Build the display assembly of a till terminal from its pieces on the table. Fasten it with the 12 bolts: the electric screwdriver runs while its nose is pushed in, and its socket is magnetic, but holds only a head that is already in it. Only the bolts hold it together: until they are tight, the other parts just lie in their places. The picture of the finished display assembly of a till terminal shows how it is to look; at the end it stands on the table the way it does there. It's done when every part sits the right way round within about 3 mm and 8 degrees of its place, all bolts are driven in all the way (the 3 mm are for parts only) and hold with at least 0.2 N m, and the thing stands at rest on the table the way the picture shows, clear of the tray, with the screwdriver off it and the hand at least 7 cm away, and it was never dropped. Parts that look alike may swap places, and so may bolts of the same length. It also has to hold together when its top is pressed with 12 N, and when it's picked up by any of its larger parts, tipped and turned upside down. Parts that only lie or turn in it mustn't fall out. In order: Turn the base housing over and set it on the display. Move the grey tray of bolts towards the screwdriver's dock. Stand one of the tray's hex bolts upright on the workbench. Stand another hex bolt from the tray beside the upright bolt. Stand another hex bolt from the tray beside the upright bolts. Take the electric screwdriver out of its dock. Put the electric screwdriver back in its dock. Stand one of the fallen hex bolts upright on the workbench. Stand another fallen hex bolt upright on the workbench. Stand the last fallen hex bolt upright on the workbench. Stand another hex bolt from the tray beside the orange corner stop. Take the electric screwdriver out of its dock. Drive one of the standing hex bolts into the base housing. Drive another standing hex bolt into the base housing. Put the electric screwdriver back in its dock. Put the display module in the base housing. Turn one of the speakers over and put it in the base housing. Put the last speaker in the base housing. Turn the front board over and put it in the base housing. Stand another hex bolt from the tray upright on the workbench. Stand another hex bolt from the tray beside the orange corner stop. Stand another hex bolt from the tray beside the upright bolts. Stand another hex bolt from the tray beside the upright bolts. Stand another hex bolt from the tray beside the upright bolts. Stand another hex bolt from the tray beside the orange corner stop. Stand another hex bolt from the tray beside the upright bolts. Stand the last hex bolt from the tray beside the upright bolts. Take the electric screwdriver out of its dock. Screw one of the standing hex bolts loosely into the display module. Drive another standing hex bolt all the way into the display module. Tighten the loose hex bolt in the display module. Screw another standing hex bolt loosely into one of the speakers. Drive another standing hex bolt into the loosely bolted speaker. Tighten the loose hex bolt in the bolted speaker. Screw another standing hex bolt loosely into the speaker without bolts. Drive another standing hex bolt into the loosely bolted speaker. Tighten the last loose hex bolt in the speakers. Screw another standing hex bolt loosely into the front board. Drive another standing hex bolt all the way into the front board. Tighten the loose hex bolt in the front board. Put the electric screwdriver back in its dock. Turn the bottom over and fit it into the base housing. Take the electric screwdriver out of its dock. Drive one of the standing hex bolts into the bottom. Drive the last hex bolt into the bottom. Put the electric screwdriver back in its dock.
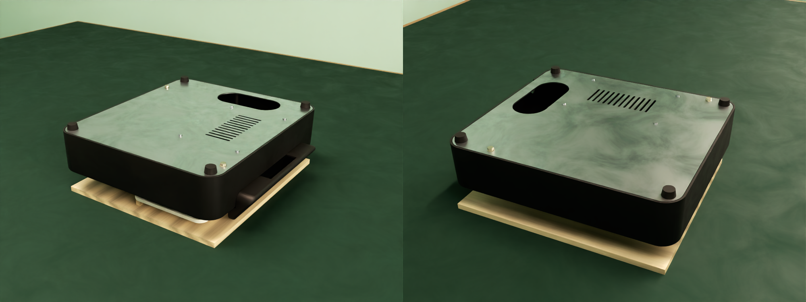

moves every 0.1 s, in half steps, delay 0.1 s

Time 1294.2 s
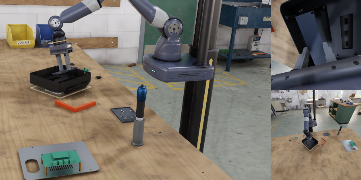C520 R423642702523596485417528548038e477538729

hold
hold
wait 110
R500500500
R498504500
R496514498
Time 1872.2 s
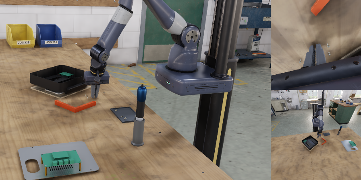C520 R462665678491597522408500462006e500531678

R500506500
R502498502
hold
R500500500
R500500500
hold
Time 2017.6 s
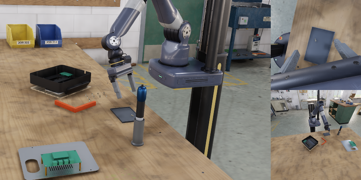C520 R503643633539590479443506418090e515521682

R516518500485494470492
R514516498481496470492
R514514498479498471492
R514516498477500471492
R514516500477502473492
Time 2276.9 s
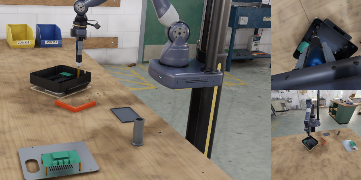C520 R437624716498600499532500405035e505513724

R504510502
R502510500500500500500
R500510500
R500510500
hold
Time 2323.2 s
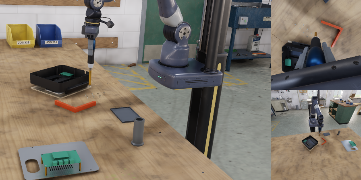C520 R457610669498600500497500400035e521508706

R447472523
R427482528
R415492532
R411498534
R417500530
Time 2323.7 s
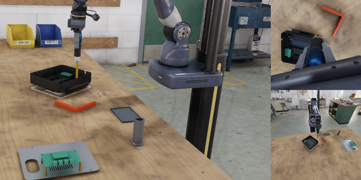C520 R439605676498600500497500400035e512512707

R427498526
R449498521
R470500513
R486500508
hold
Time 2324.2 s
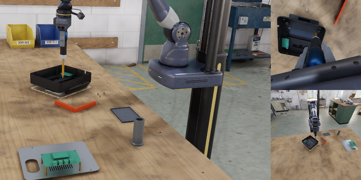C520 R424606681498600500497500400035e501520708

hold
hold
hold
hold
hold
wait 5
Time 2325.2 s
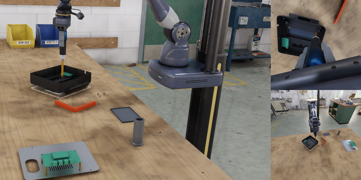C520 R424606681498600500497500400035e500520708

hold
hold
hold
hold
hold
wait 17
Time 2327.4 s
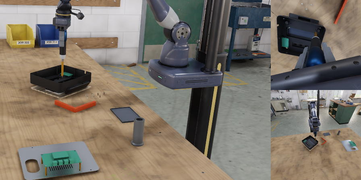C520 R424606681498600500497500400035e500520708

hold
hold
hold
hold
hold
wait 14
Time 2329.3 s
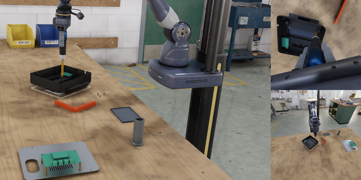C520 R424606681498600500497500400035e500520708

hold
hold
hold
hold
hold
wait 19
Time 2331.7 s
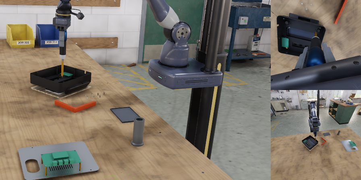C520 R424606681498600500497500400035e500520708

hold
hold
hold
hold
hold
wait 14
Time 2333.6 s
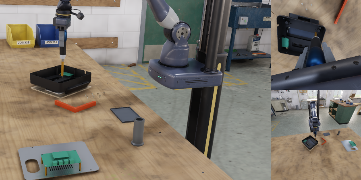C520 R424606681498600500497500400035e500520708

hold
hold
hold
hold
hold
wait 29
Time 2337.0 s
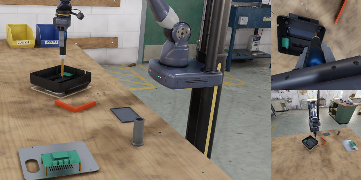C520 R424606681498600500497500400035e500520708

hold
hold
hold
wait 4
R500498502
R500504502
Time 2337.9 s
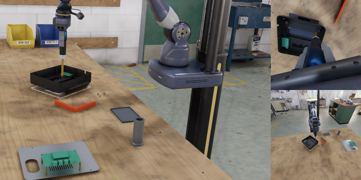C520 R424606681498600500497500400035e500520708

R502514502
R504528502
R504538502
R502536502
R504530502
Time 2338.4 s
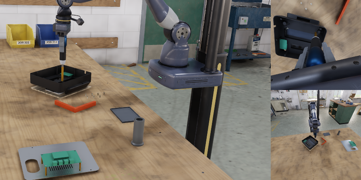C520 R424613681498600500497500400035e499522707

R504520502
R502510500
hold
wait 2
R502496502
hold
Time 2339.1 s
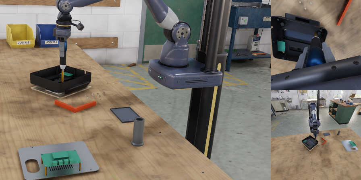C520 R424618681498600500497500400035e497524707

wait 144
R500498500
hold
R500500500
R502502500
R502502500
R502502500
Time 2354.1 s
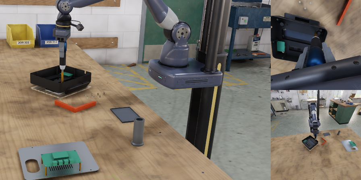C520 R424619681498600500497500400035e497524707

R502502502
hold
R502498502
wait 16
R500496502
R500498502
R502500502
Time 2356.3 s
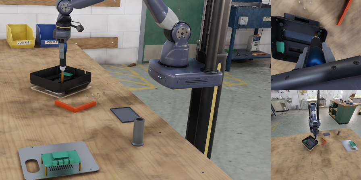C520 R424620681498600500497500400035e497524707

R502502502
R502502502
hold
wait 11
R502504502
R502508502
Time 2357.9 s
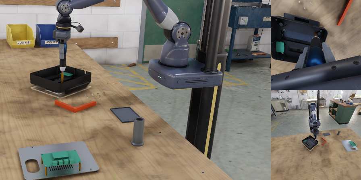C520 R424620681498600500497500400035e496525707

R502508502
hold
hold
R502506500
hold
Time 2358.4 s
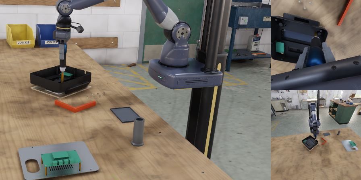C520 R424621681498600500497500400035e496525707

R502506502
hold
hold
hold
hold
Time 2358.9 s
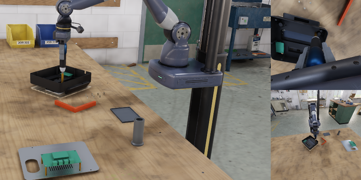C520 R424621681498600500497500400035e496525707

hold
R500506502
hold
hold
R502504502
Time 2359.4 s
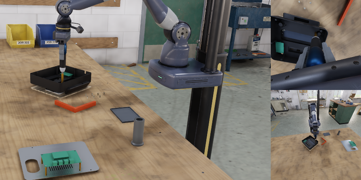C520 R424621681498600500497500400035e496525707

hold
R502504502500500500500
hold
hold
hold
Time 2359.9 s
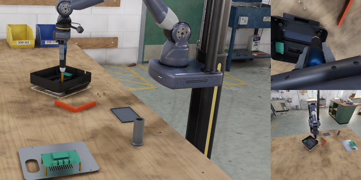C520 R424621681498600500498500400035e496525707

hold
hold
hold
hold
hold
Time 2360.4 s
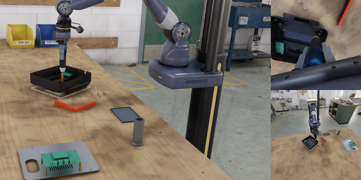C520 R424621681498600500498500400035e496525707

R502502504498500500500
R500500508494500498500
R498498516488500494500
R493500522482500492500
R491502528478500491500
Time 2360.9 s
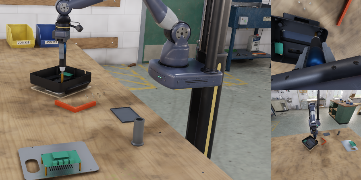C520 R423621683501600493498493400035e495525709

R487506532476500489500
R485508532474500489500
R487510530476500489500
R489510526478500491500
R493510524480500494500
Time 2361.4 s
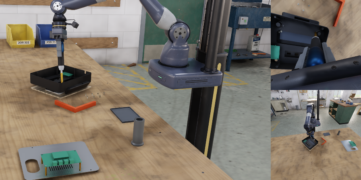C520 R419623692511595471496471404035e489529718

R496506520484500496500
R498502514490500498500
R498496506496500498500
R500488502
R500480500
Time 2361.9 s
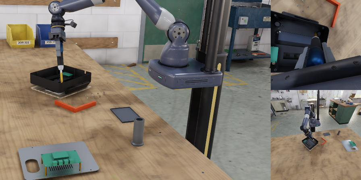C520 R418624695514591461494461408035e485533724

R504472496504500502500
R508464484514500506500
R515458474522500511500
R515458470526500511500
R515458468526500511500
